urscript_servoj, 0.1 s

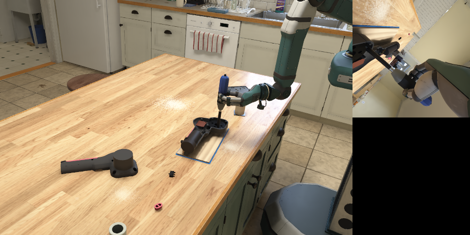R joints -49 61 119 -90 -91, 471 416 184, 98 20 1, -20 98 -1, 26, tips 14 29 124, 24 70 125, 6 70 125. Torso joints 698. Base. Camera 85 1429 653, 44 -76 -47, -85 -52 4
servoj([-0.8491, 1.0596, 2.0836, -1.5725, -1.5830])
rq_move(186)
set_thumb([0.014, 0.029, 0.124])
set_index([0.024, 0.070, 0.125])
set_middle([0.006, 0.070, 0.125])
set_torso([0.698])
set_base([0.000, 0.000, 0.0000])

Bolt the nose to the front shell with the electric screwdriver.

servoj([-0.8498, 1.0647, 2.0822, -1.5659, -1.5853])
rq_move(225)
set_thumb([0.017, 0.057, 0.114])
set_index([0.022, 0.054, 0.121])
set_middle([0.006, 0.057, 0.121])
set_base([0.000, 0.000, 0.0002])
